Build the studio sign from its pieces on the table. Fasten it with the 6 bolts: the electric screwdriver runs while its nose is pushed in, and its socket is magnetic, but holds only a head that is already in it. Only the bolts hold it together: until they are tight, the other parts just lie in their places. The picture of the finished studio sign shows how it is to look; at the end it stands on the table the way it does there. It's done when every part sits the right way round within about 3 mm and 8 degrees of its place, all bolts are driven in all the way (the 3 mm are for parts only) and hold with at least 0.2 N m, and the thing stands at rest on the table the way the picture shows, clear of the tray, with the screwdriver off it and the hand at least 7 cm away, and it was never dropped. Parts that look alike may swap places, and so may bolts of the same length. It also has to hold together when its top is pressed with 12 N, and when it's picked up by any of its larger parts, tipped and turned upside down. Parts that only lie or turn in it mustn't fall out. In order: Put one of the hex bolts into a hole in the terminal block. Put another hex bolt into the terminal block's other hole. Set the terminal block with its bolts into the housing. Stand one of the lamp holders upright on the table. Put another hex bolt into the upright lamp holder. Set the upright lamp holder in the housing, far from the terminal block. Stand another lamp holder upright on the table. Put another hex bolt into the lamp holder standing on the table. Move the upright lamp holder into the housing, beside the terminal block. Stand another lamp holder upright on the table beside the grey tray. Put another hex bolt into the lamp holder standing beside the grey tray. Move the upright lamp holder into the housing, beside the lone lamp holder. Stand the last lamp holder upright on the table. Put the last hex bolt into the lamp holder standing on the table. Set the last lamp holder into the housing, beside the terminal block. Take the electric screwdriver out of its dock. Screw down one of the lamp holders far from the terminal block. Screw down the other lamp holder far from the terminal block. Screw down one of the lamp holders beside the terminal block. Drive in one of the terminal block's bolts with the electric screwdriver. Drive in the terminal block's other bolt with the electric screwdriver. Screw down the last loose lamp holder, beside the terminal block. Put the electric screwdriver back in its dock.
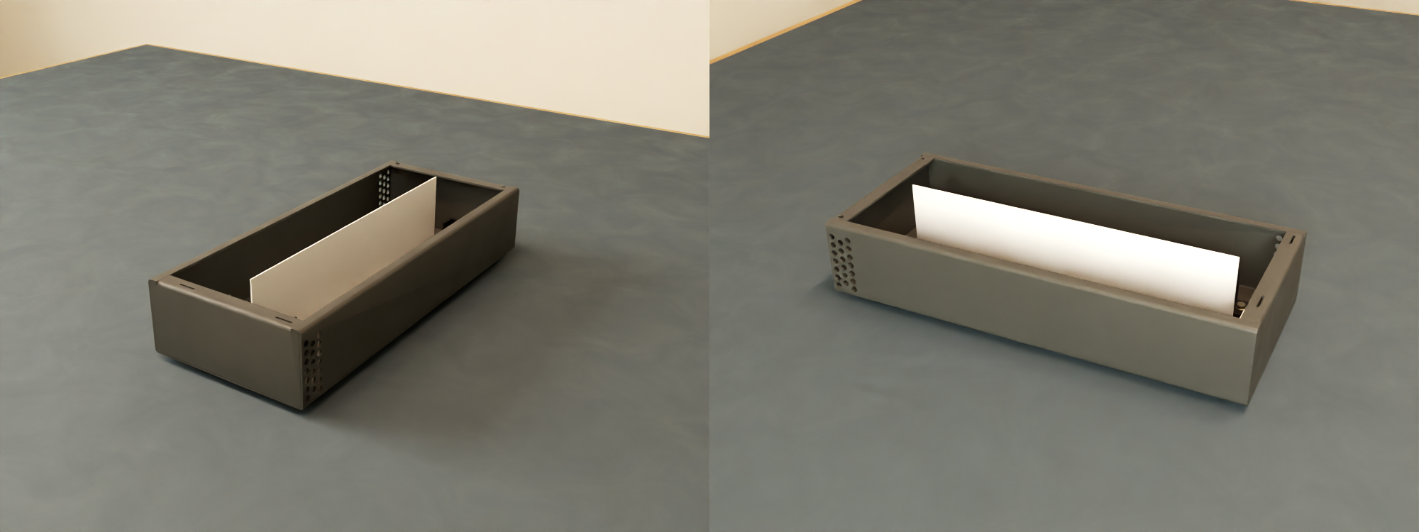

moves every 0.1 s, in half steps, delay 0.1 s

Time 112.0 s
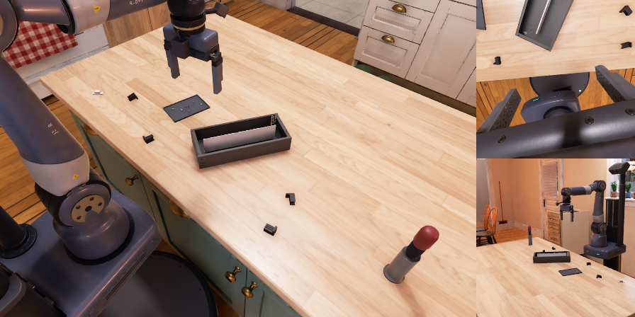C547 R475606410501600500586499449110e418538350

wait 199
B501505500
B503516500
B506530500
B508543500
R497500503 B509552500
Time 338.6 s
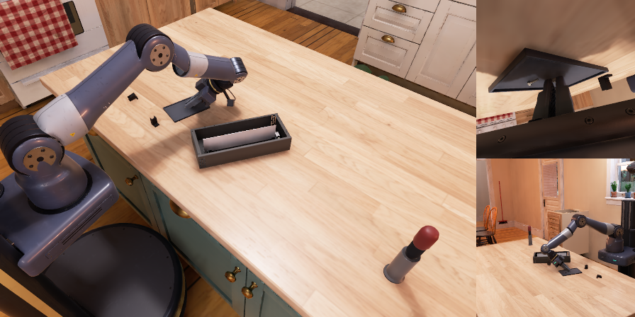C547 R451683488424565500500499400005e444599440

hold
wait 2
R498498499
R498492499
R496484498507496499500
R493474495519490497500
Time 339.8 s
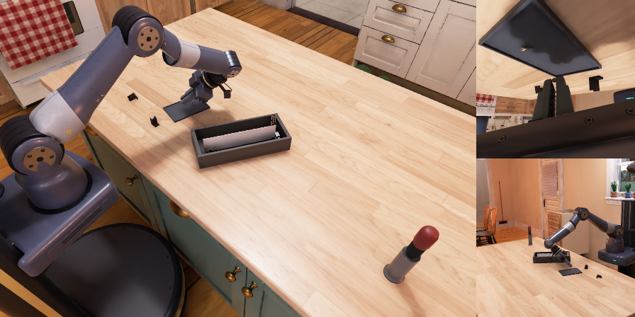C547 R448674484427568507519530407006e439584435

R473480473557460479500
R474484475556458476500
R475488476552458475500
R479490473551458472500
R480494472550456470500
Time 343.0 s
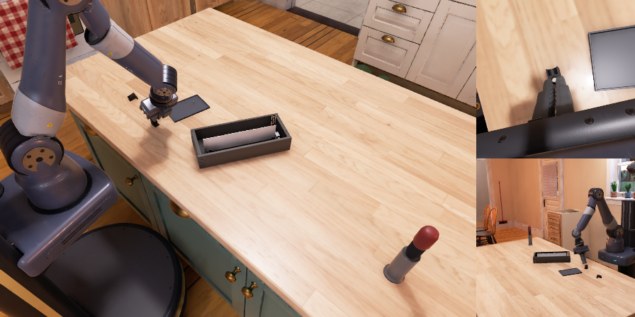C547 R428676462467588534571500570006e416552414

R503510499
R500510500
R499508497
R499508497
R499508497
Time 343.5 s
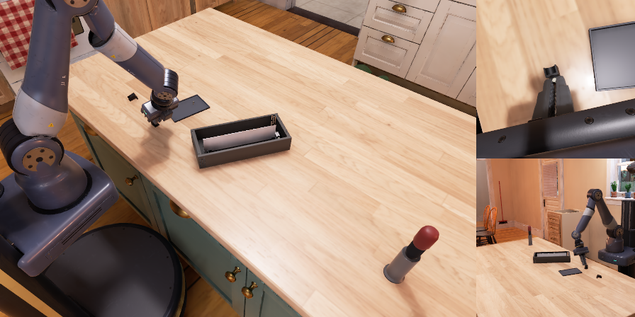C547 R428679462466588534571500570006e418553415

R499508497
hold
R500504500
R499504502
hold
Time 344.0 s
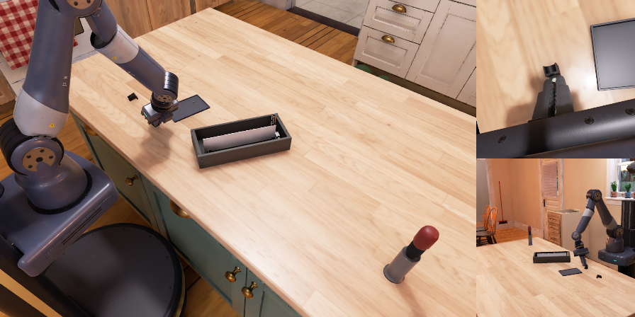C547 R428681462467588534571500570006e419554416

R497500501
R497502501
R497502501
R497500501
R498502499
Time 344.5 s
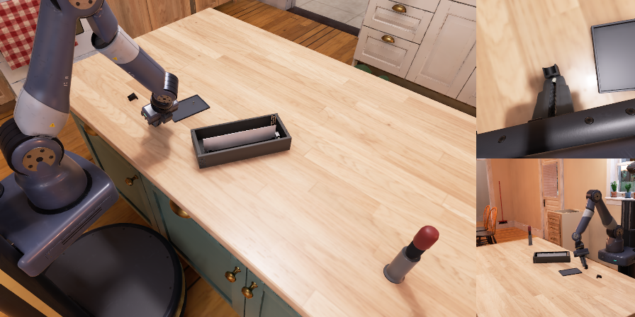C547 R428682463467588534571500570006e420555417

hold
R501502498
R501502498
R501504498
R501504498
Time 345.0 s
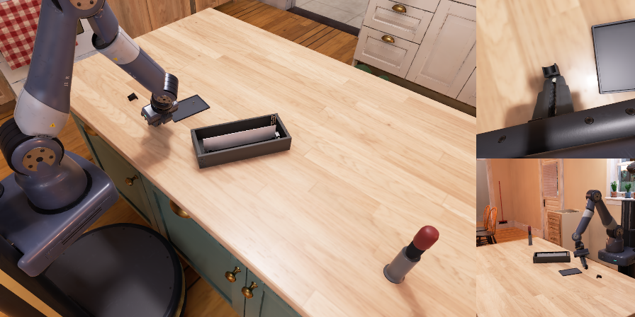C547 R428683463466588534571500570006e420555417

R500504500
R500506500
R500508500
R500500500
hold
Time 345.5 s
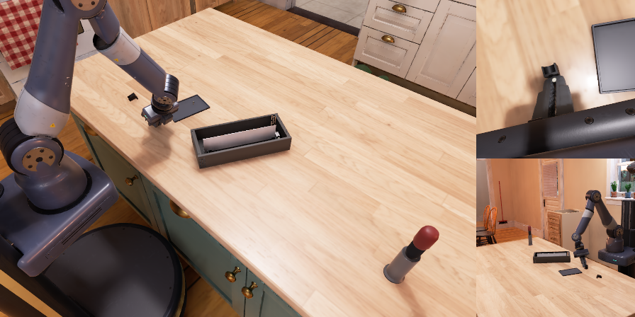C547 R428683462466587535571500570006e421556417

hold
hold
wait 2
R501500498500500500515
R501500498500500500507
hold
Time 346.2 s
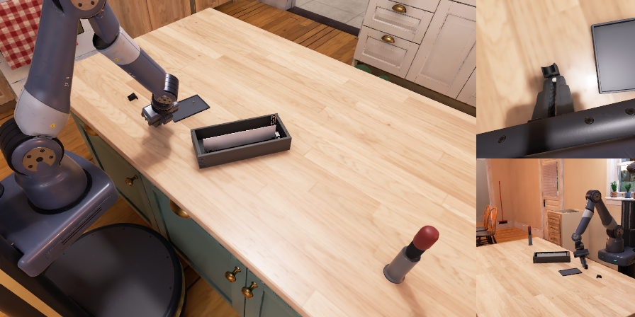C547 R428683462466588534571500570011e420555417

R498498499
hold
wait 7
R501496498
R502490496
R502480496501496498500
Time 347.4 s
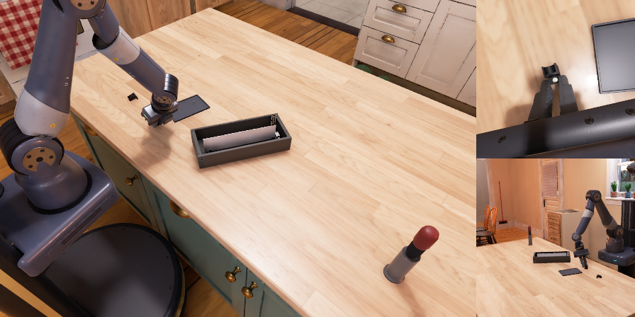C547 R428683462467588534571500570013e420555417

R502474496502490494500
R502470496502482490500
R499470497503470484513
R496472500503458477500
R493476501502448475500
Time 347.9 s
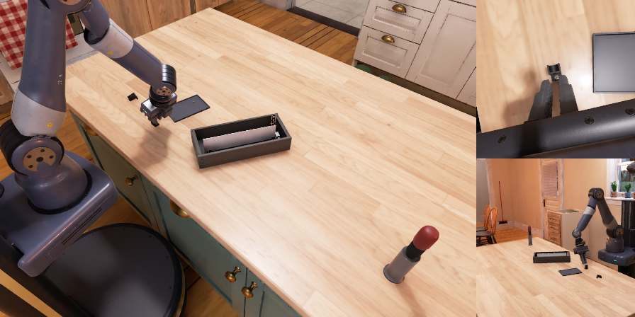C547 R428676462469590531561493579016e415551414

R493482501500442474500
R494488504500440474500
R496490505499438473500
R496492505498438475500
R495496507497438477500
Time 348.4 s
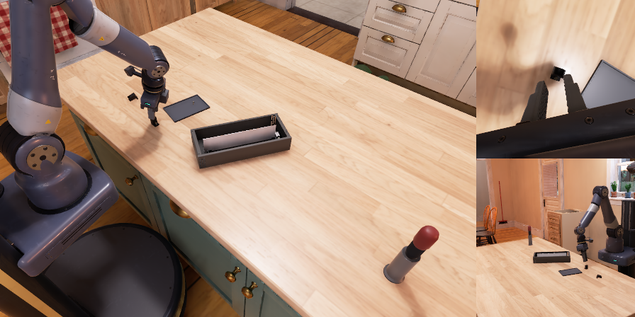C547 R427672463479596517508484598026e407548413

R495498507497438477500
R496498505494438478500
R496500505494442480500
R496500505494450484500
R497500503495460487500
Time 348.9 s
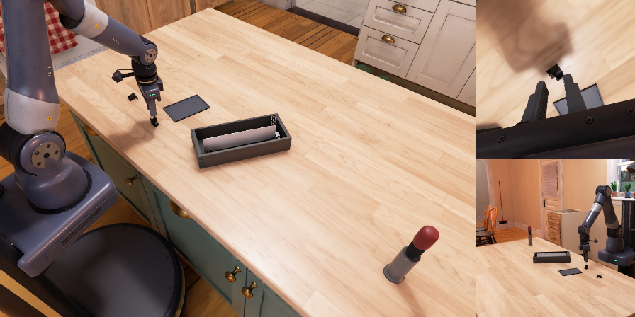C547 R425671464494600504449493586026e401547416

R497500501495472491500
R498500499498482495500
R500500500499492497500
hold
hold
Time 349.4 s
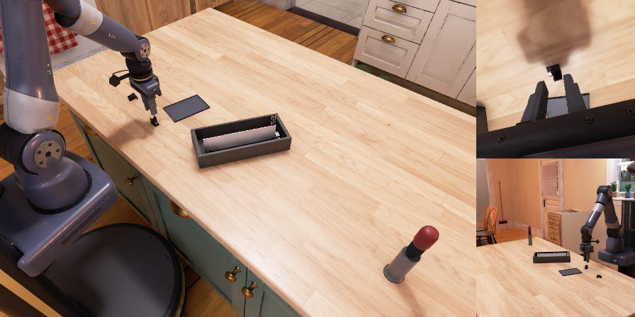C547 R425671465501600500430501571026e399547418

hold
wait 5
R501502498500500500497
R499510497500498500500
R498520499
R498530499502496501500
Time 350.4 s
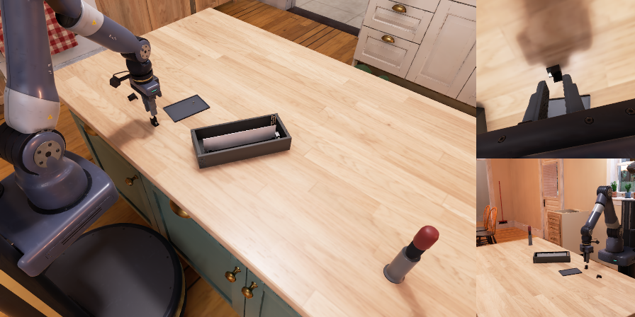C547 R425673465501600500430501571023e400548418

R500534500
R498532499500498500500
R497526501500498500500
R498516499
hold
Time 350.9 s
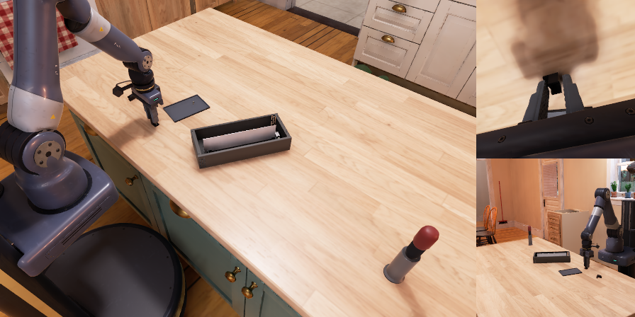C547 R424681466500600500428500569023e403551424

R501500498
R500500500500500500488
hold
hold
hold
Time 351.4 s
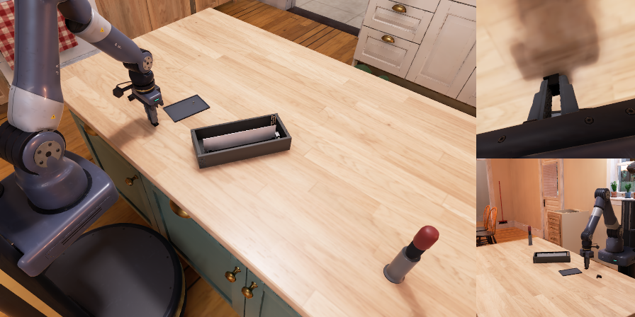C547 R424682466500600500428500569014e403552425

hold
R501498498500500500497
R501498498500500500497
R501500498500500500497
R501500498500500500506
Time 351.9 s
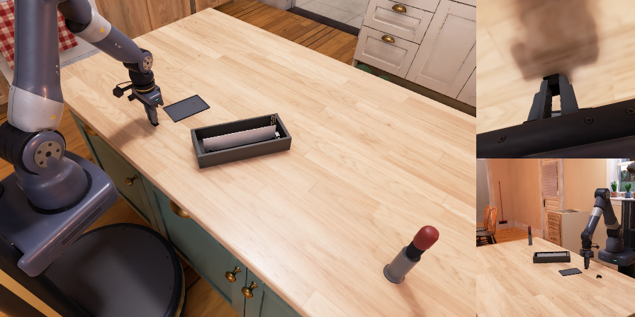C547 R424681466500600500428500569014e403552425

hold
hold
hold
hold
hold
hold
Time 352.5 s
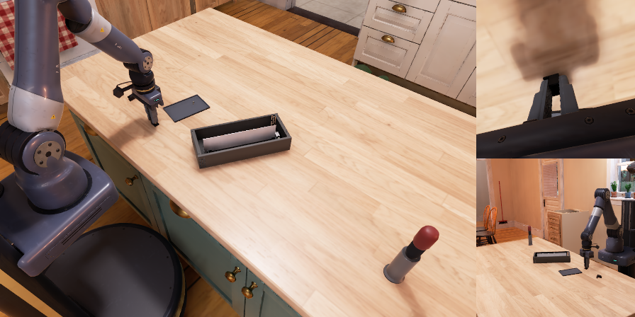C547 R424681466500600500428500569014e403552425

hold
hold
hold
hold
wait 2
R498496499
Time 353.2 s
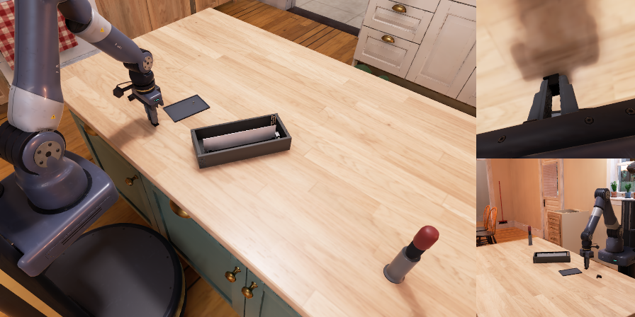C547 R424682466500600500428500569014e403552425

R501492498
R504482495500506500500
R512466492500514500500
R521452487500524500500
R532442481500540500500
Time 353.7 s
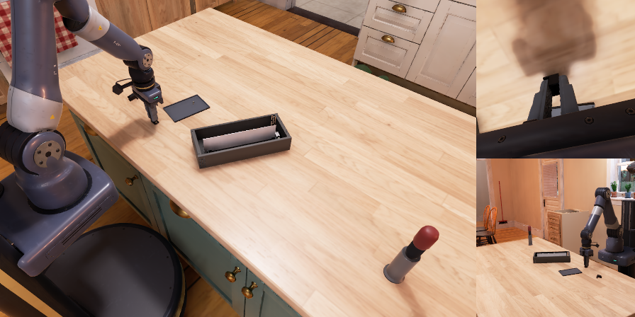C547 R425677465500600500431500573014e402550421

R544442473500554500500
R552448466500564500500
R555458463498570499500
R560468463498572499500
R563476466498572499500
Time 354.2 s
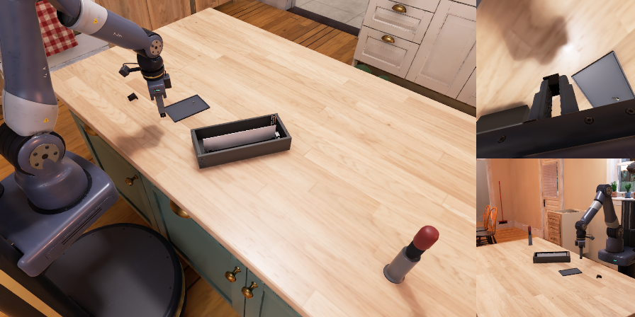C547 R438663457500600500477500597014e401545410

R562482468500572500500
R561486465500572500500
R561490465498572499500
R561494465498572499500
R560500467500572500500
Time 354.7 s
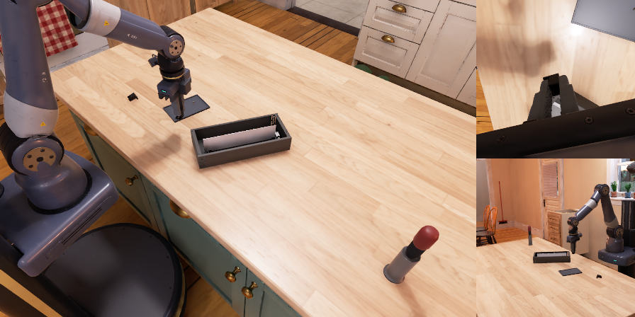C547 R455659448500600500545500590014e407545405

R561506465500572500500
R556512466500568500500
R548520471500560500500
R537528475498548499500
R526536481498532499500
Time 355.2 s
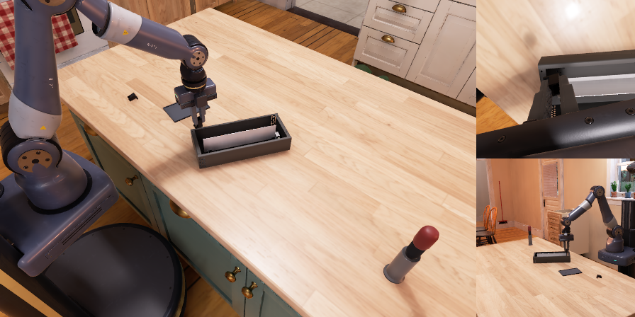C547 R470661440500600500589500545014e416548404

R514546489501518498500
R505548493501508498500
R501542498500502500500
R499532502
R497522501
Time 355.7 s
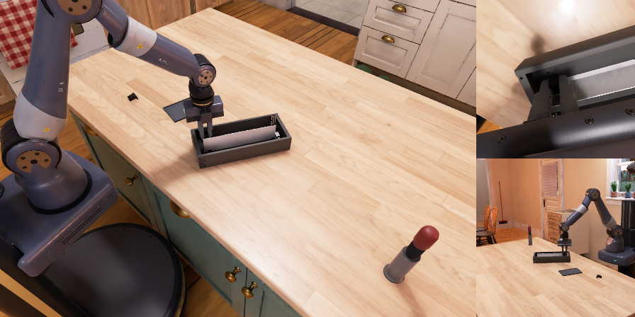C547 R474673437500600500596500529014e424553407

R496516498
hold
R500500500
hold
hold
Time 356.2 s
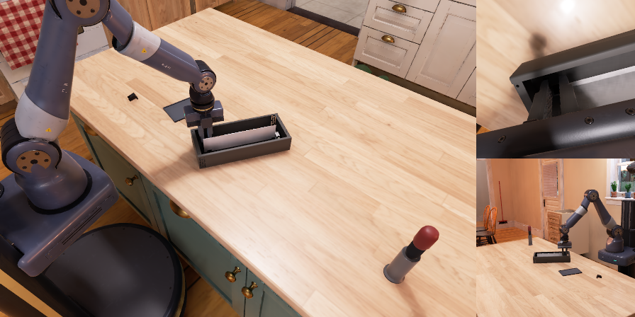C547 R474676437500600500596500530014e426555408

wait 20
R498500499
R499504497
R498506499
R498506499
R498504499
R498504499
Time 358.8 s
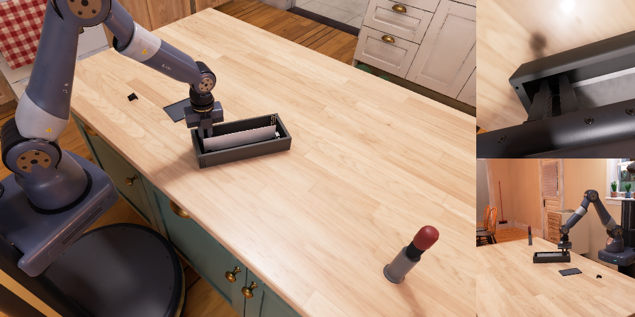C547 R474678437500600500596500530014e426555409

R498506499
R500506500
R501504498
R501504498
R498504499
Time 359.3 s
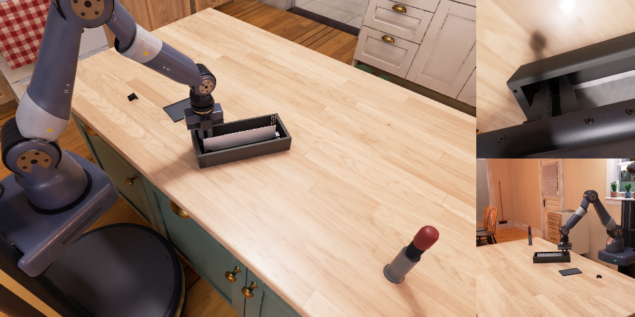C547 R474679437500600500596500530014e427556409

R498504499
R498504499
R498506499
R498508499
R498510499
R500500500
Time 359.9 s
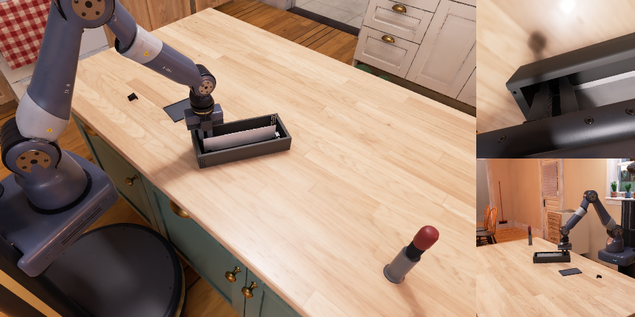C547 R474680437500600500596500530014e427556410

hold
hold
hold
hold
hold
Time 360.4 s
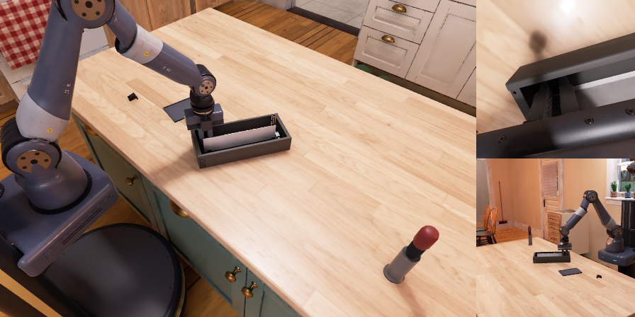C547 R474680437500600500596500530014e427556409

R498500499500500500515
R498500499500500500506
hold
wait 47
R498496499
R498492499
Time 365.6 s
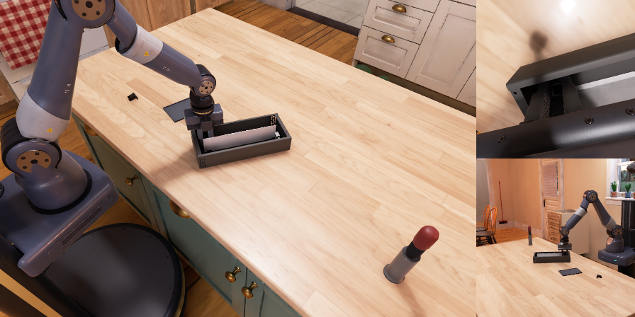C547 R474680437500600500596500530020e427556410

R498482499
R500466500
R499452502501500498500
R493442506502502496540
R481442514499504493540
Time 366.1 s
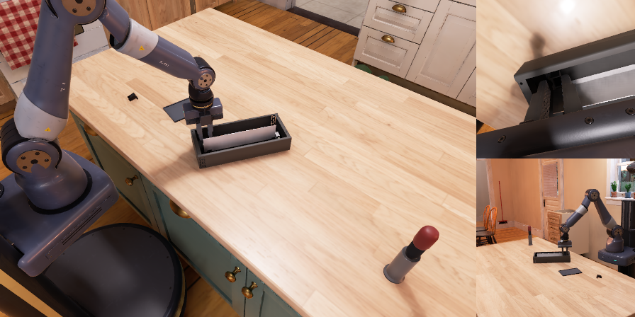C547 R473673438501600500596499530020e423553407

R467446525498508490540
R452462540497516488540
R443478551496522483540
R434490556499528482540
R428494560502532479540
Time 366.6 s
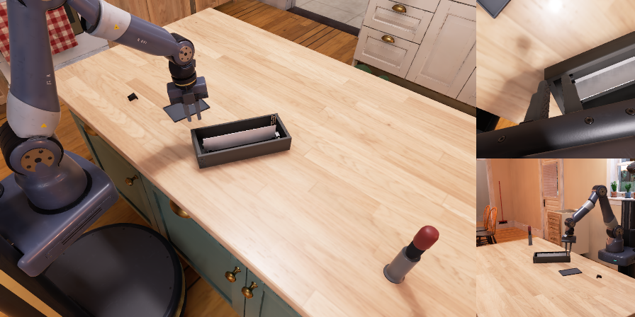C547 R463661446511599498598489519024e409546407

R426496559507532479537
R426498559513534480500
R428500556520534480500
R425500557525532483500
R424500560529532484500
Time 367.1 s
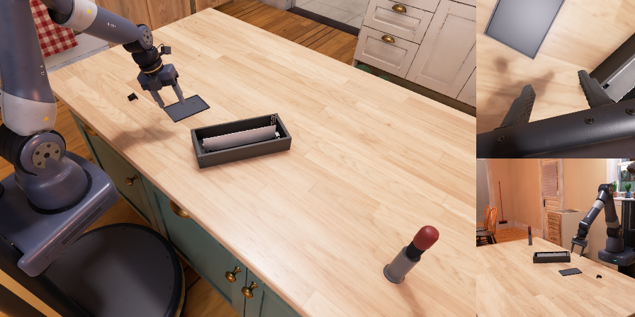C547 R444660462530595500594470487069e396544411

R426500564533532488500
R425500568537532494500
R424500565540532498500
R424500565540530502500
R423502567541526507500
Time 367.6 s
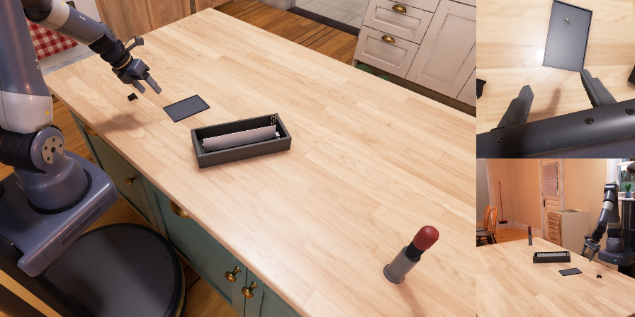C547 R423660480542589519582471451070e387544415

R424506565536524511500
R426514559531520514500
R437524549523514512500
R454532535513510510500
R472530520506506507500
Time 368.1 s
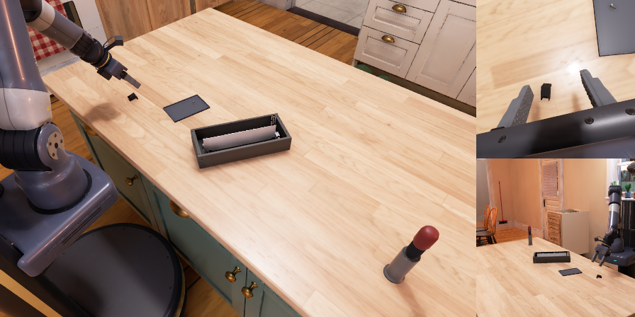C547 R402664497540584537571497430070e379548423

R485524509
R497514503
R500506500
hold
hold
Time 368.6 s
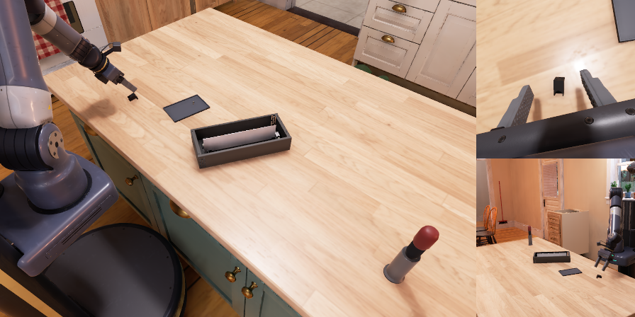C547 R398669500538584538570500428070e378551429

hold
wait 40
R501498498500500500460
R501498498501506498500
R499498497502512496500
R497504497503518493500
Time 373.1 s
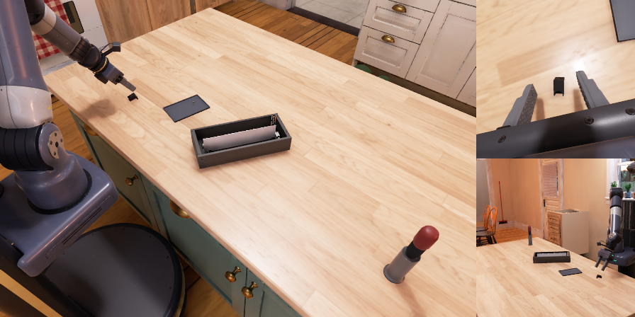C547 R398669500540584537567500426055e377551429

R495510496506526487500
R495514496509528484500
R496512498513526486500
R498510499512520488500
R498510499507514490500
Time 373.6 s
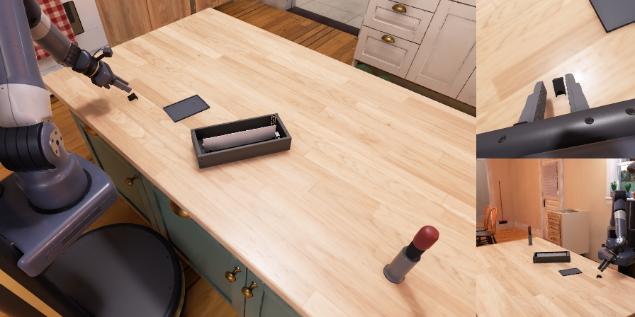C547 R397672500557576532549500413030e371556435

R499508497
R501502498
hold
hold
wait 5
R501498498502500501496
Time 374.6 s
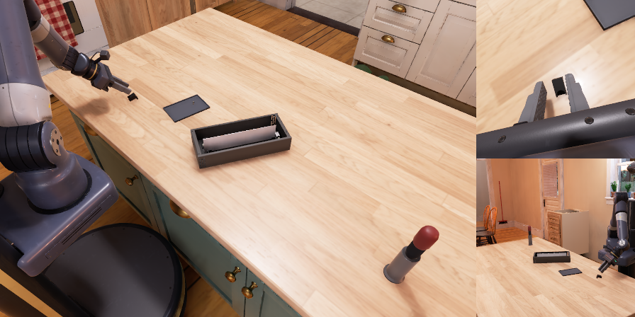C547 R396673500561573531545500411030e369558438

R501502498
R502510501
R502520501
R503530499
R503532499
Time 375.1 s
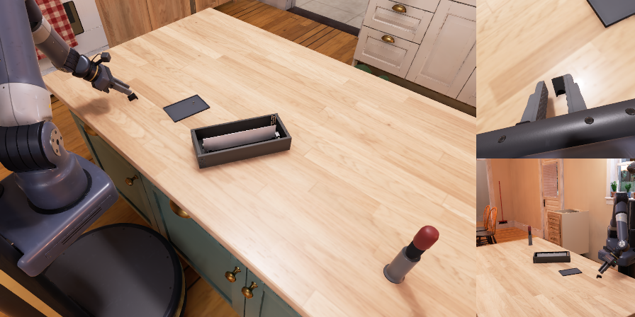C547 R396676500561573531545501411026e369560440

R503530499
R501522498
R502512496
R502504496
hold
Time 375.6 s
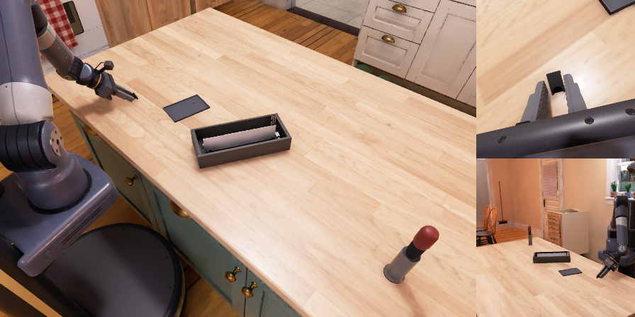C547 R397683500561573531545501411026e368564445

R501500498500502500500
R501498498500502500489
hold
hold
hold
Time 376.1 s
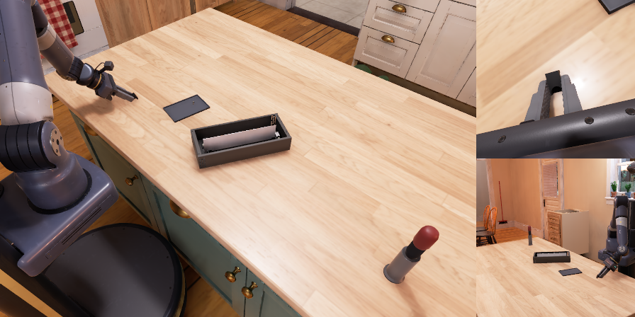C547 R397683500561573531544501410018e368564445

hold
R501500498500500500496
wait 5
R501498498
R501492498
R502486496499496497500
R504480491494490493500
R507476483485484489500
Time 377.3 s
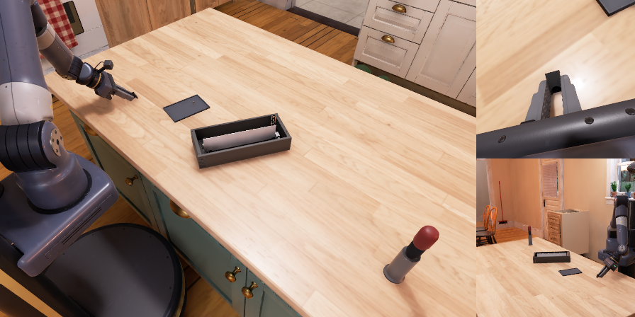C547 R397682500561573531546500411018e368563444

R514472473475476483500
R520474463467468475500
R525480457460462472500
R528488451454460469500
R526490450453460468500
